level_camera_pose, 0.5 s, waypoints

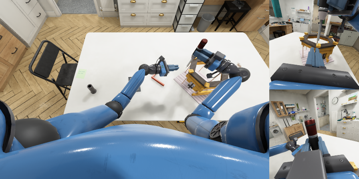R 350 447 448, -73 0 69, 69 0 73, 29. L 280 595 453, 98 12 17, 16 7 -98, 5. Base. Head 0 64. Camera 826, 0 90 44, 100 0 0
R587612362427500569569500573029 L570649363598512517516507402005 B500500500 E500500

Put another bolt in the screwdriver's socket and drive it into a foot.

R600614359435499576576501565000 L560655363595530509491554416010 E501500
